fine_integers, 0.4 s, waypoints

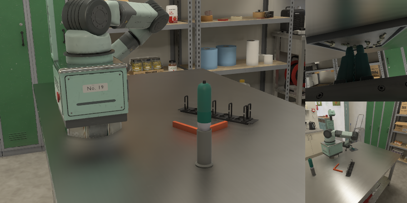R 90 393 24, 23 79 -56, -96 28 0, 6. Camera -203 -1332 449, 29 92 -26, 95 -31 -3
9025,39270,2372,-13567,18098,7201,600

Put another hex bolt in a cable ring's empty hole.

10019,38814,10934,-13905,18172,6856,5
